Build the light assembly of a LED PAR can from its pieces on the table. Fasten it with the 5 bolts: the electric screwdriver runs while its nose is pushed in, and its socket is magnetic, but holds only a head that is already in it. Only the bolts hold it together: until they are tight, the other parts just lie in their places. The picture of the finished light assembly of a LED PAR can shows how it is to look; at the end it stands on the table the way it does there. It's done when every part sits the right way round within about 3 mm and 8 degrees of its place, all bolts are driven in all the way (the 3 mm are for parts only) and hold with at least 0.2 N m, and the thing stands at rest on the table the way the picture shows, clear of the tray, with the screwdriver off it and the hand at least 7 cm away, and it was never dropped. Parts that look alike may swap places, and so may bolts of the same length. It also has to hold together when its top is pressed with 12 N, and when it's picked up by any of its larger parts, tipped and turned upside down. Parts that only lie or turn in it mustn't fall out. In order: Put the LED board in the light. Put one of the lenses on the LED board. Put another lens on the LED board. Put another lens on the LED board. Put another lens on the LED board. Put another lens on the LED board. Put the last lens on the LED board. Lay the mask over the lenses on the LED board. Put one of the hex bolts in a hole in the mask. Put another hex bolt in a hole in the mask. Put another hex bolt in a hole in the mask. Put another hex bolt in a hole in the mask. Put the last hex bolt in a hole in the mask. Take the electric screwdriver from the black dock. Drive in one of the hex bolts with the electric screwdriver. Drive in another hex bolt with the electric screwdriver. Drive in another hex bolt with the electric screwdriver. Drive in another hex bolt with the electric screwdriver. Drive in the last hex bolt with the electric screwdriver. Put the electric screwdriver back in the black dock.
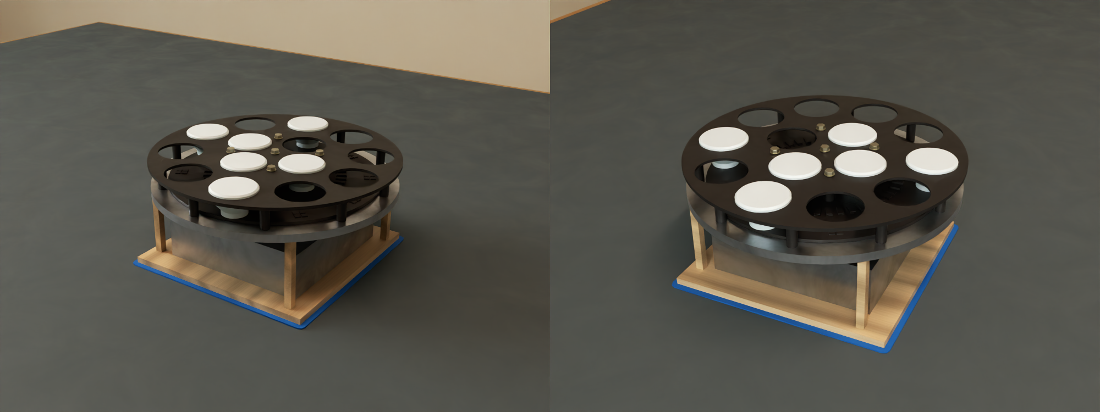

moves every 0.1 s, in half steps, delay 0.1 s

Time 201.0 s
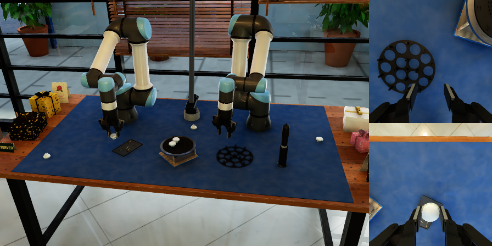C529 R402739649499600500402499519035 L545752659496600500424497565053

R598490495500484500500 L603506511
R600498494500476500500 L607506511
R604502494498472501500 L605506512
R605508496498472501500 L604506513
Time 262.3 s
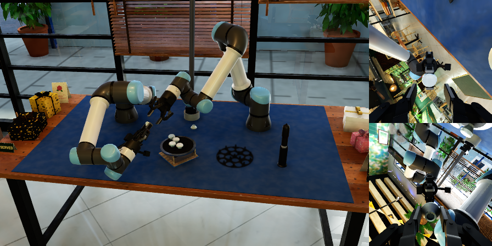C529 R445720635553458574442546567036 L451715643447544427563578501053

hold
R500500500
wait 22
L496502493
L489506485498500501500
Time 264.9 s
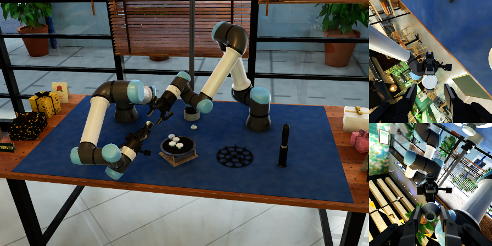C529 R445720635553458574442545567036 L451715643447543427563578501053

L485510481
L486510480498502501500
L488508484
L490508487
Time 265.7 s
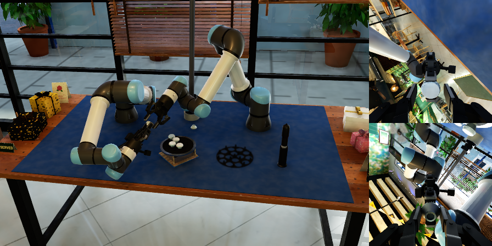C529 R445720635553458574442546567036 L447718637446542427562578499036

hold
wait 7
R500500500500500500515
R500500500500500500512
hold
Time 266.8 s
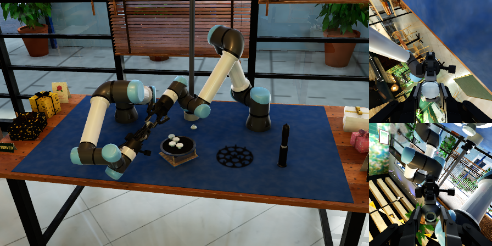C529 R445720635553458574442545567038 L447718637446542427562578499035

hold
hold
R494504490 L509500508503500498500
R488512479 L520500519506500494500
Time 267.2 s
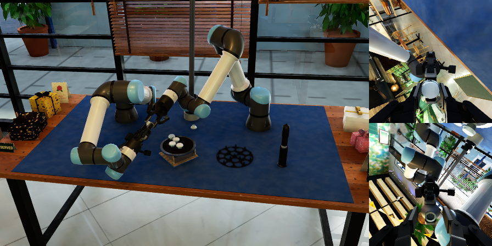C529 R445720635553458574442546567048 L447718637446542427562578500035

R502522478497500502500 L531510526512504489500
R523532487493500504500 L540524530520506482500
R540528502493500504500 L544532528524506477500
R547524515494502506505 L542532525527506475500
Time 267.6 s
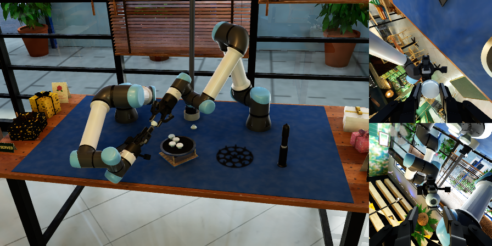C529 R447725631553462575441547566048 L454722643449554433569572505035

R541516516 L542532525527506475500
R528510509497500502500 L544530526527506475500
R515506506497500502500 L544530526526506474500
R505502502 L542530525527508475500
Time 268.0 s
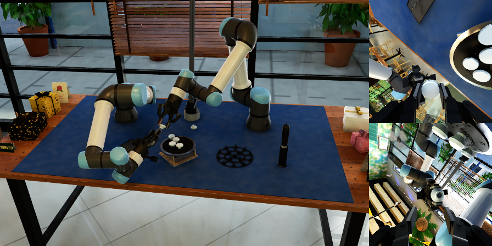C529 R454728633554464576440547565053 L463728648457572446580558514035

L540530526526508476500
L541530527526506476500
L543530526525506475500
L542530525526506474500
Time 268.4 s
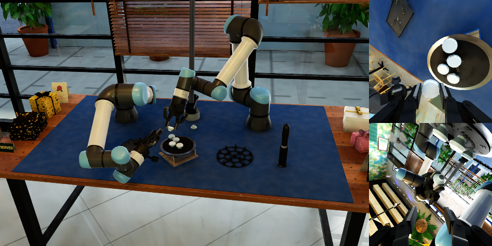C529 R455729634555466576440547564053 L473736655470589466591538519035

L544532526527506475500
L547534526526506476500
L546536525524506477500
L545538523526508476500
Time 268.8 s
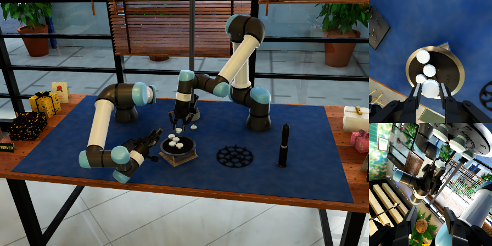C529 R455729634555466576440547565053 L483743661486598485597517520035

L537540521524506477500
L528542517519504480500
L516536507510502490500
L505528502
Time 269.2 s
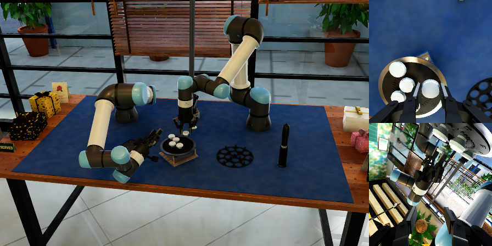C529 R455729634555466576440547564053 L491752665500600501599500517035

L500516500
hold
hold
hold
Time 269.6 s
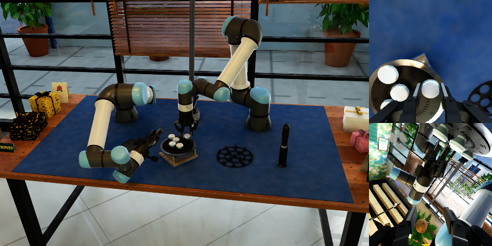C529 R455729634555466576440547565053 L491755665500600501599500517035

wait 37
L500502500
L501504502500500504500
L503506501499502507500
hold
L500502500499500503500
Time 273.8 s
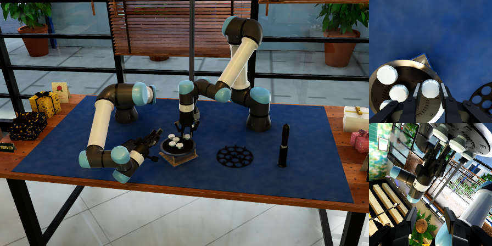C529 R455729634555466576440547565053 L491756665497600501599503516035

hold
hold
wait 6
L500500500503500501500
L501500502503498501500
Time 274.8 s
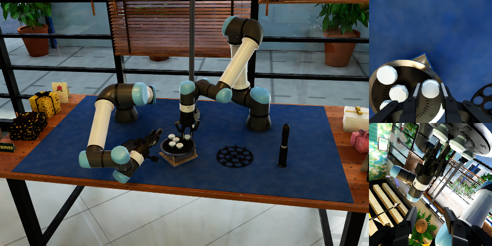C529 R455729634555466576440547565053 L491756665496600501599503516035

L500502500
L500502500
L500504500
L500504500
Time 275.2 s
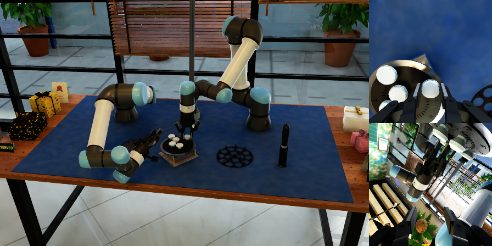C529 R455729634555466576440547565053 L491756665496600502598504517035

L500500500
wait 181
L500500500500500500514
L500500500500500500508
hold
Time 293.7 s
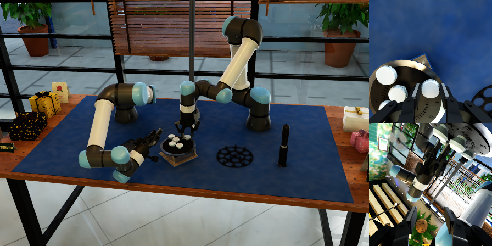C529 R455729634555466576440547565053 L491756665496600502598504517050

hold
R506498503 L500492500
R519494510 L502476499
R536490519 L504464511
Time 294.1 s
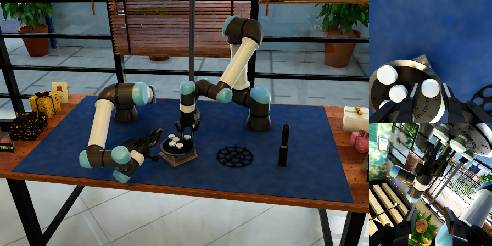C529 R457728635555466576440547565053 L491754665496600502598504517043

R552486528 L507466542504496500500
R560484533 L511478568509494500500
R555484529 L514502582509494500500
R542488522 L516518590509492500509
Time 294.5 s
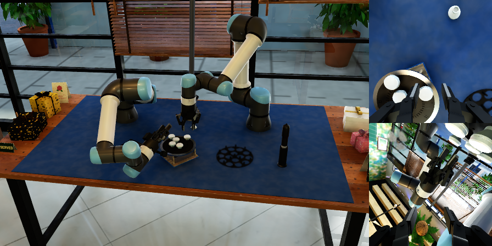C529 R469725641555465576440547564053 L494750678496600506598503521043

R527490515 L516524594510492501500
R514494508 L516524594512494500500
L516522597512494500500
R501500502 L515522600512492500500
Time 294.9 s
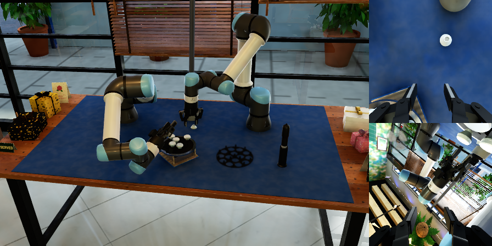C529 R473723643555466576440547564053 L497754697495599512597501526052

L516522597510492501500
L515524588510494501500
L512524574509494500500
L510524554507496501500
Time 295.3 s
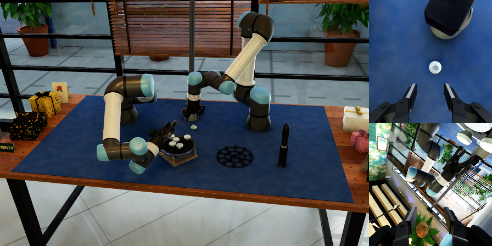C529 R473723643555466576440547565053 L500759717494598518595500531052

L505524529504498500500
L504520511
L500510504
L500502500501500502500
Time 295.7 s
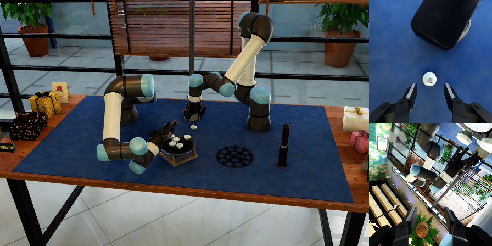C529 R473723643555466576440547565053 L502764723495598520594498533052

hold
hold
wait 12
L498502501
L498516504
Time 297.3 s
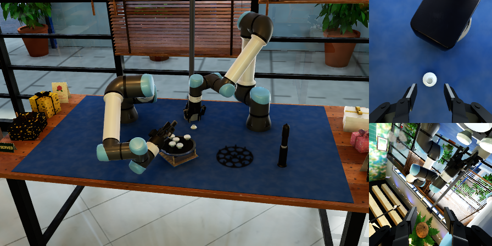C529 R473723643555466576440547565053 L501764723494598521594499533052

L497530506
L495538507
L495538507
L497532506
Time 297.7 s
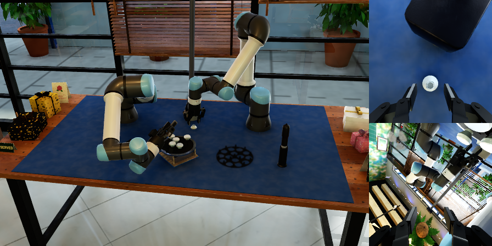C529 R473723643555466576440547564053 L500770724494598521594499533052

L498522505
L499512503
L500504500500500500467
hold
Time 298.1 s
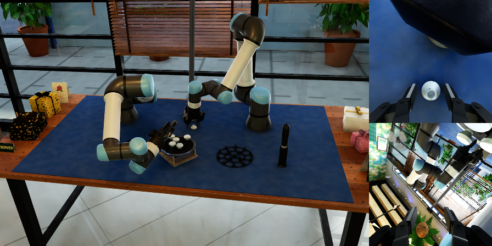C529 R473723643555466576440547564053 L500775725494598520594499533052

hold
hold
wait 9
L500490500
L502472499
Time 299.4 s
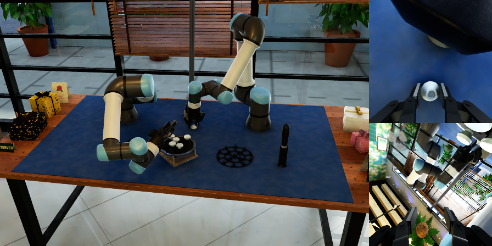C529 R473723643555466576440547565053 L500775725494598521594499533035

L499456489496500505500
L490446471487500510500
L484442452481498515500
L480442436476498518500
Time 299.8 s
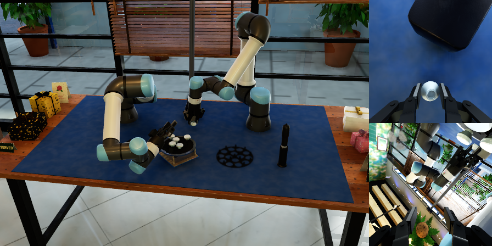C529 R473723643555466576440547565053 L499764720489598514594506533035

L478444428472498520500
L478446425471498521500
L478448425469498522500
L478450425468496525500
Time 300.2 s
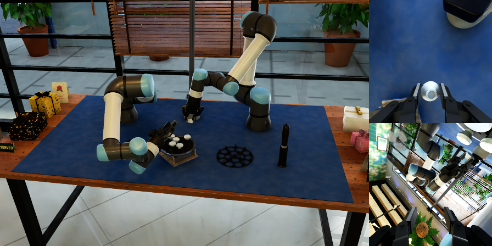C529 R473723643555466576440547565053 L494752705473596495591527531035

L480452424468496525500
L480452424470498524500
L478450425470498524500
L477450423468496525500
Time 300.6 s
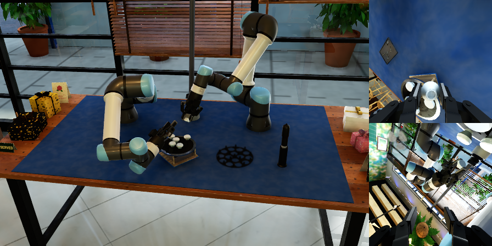C529 R473723643555466576440547565053 L490742688457586474584549524035

L477450423468496525500
L479452427470498524500
L479450427470498524500
L476448429468496525500
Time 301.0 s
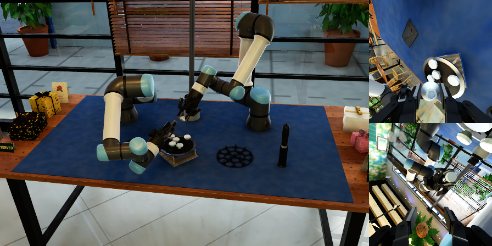C529 R473723643555466576440547564053 L485732674445572458575565514035

L478450432470496524500
L483458438473498522500
L484472447478498517500
L486490462485498511500
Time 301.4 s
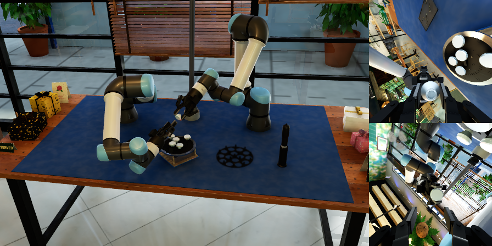C529 R473723643555466576440547564053 L481720657435550442562579499035

L489502476492500507500
hold
hold
hold
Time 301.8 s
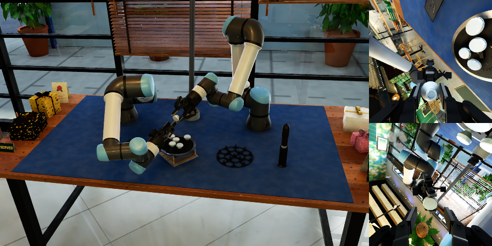C529 R473723643555466576440547564053 L479720653434544440558581495035

hold
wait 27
R504498502498500504500
R509492511493504508500
R514488520490506510500
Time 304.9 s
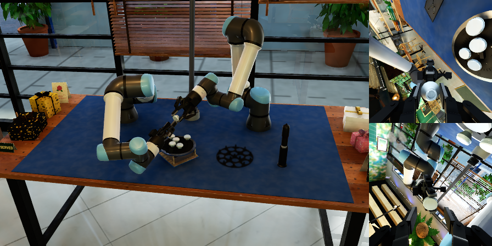C529 R473723644555467576440547564053 L479720653434544440558581495035

R513488523491504508500
R514492520492502507500 L499500498
R513494518
R511494515
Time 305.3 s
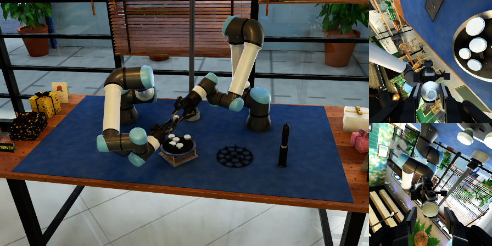C529 R476721648560475576439548563053 L479720653434544440558581495035

R506498506
R503500501500500500467
R500500500
hold
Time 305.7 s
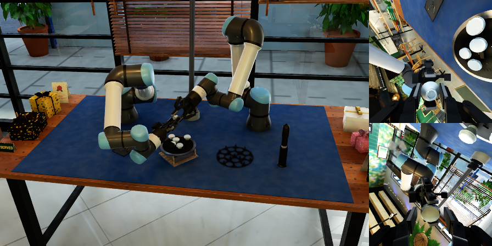C529 R477721650560475576439547563042 L479720653434544440558581495035

hold
L500500500
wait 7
L500500500500500500515
L500500500500500500513
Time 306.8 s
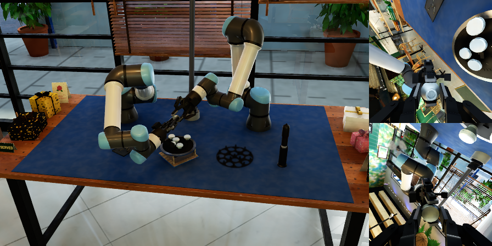C529 R477721650560475576439547563036 L479720653434544440558581495046

hold
hold
R499502498 L502498503
R494506490498500504500 L514492513
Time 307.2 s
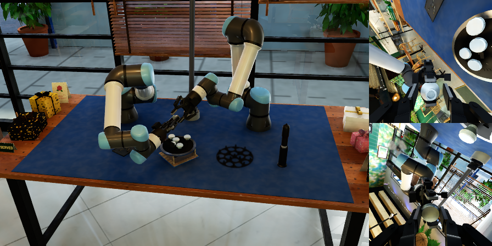C529 R477721650560475576439547563036 L479720653434544440558581495048

R488512484491500508500 L528488521502498499500
R489514488482500513500 L540496519510492497500
R493514492474500519500 L549506509518484495500
R495516491469500522500 L557520500522478494500
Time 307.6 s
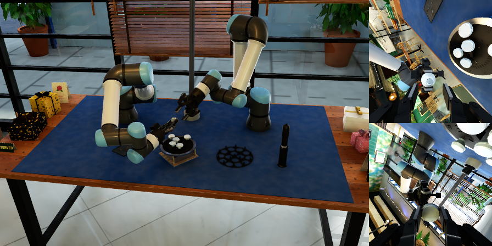C529 R475724647561490579434549557036 L487719657438549439560580504048

R495518491469500522500 L561530493525476495487
R494522494469500522500 L558536488527476494500
R494522497467500523500 L553538484526476492500
R494520497468500525500 L553536484526474492500
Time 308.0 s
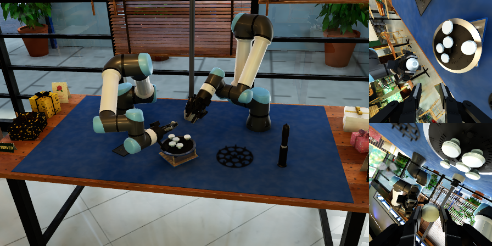C529 R474729646560518578426549546036 L500727654451563440559575529035

R494518497468498525500 L555536487528474493500
R494520497467498523500 L554538490528474493500
R494520494467500523500 L552538491526474492500
R494518494469500522500 L552536491526474492500
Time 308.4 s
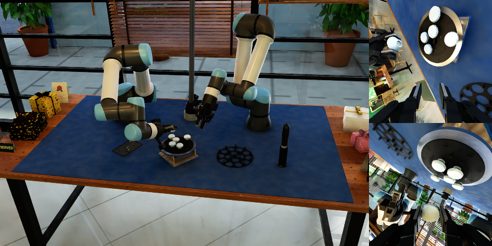C529 R472732645555542573418546535036 L510734652463575445555565552035

R493518495469500522500 L552536491527474494500
R494518497468500525500 L551536489527476494500
R495520498468498525500 L552536487526476492500
R494520497467498523500 L554534486526474492500
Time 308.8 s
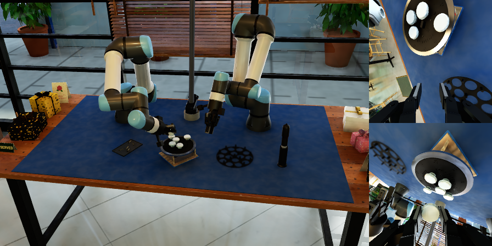C529 R471737643544568559410537524036 L523743649478587456544549575035

R492522493469500522500 L554534486527474494500
R492522493469500522500 L552534487527476494500
R492524493469498522500 L552534487527476491500
R492520493467498523500 L552532487526474492500
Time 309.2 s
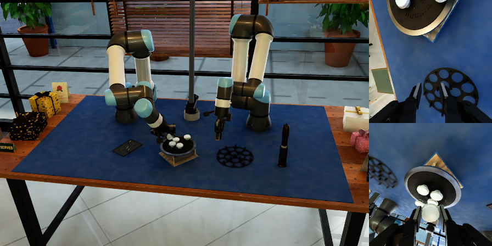C529 R469741642533584543406528518036 L533749647487594470532533589035

R493520495468498525500 L552532487527474494500
R493520495470500524500 L553532488527476494500
R494520497469500522500 L553534488526476492500
R494520497469498522500 L550536490524476493500
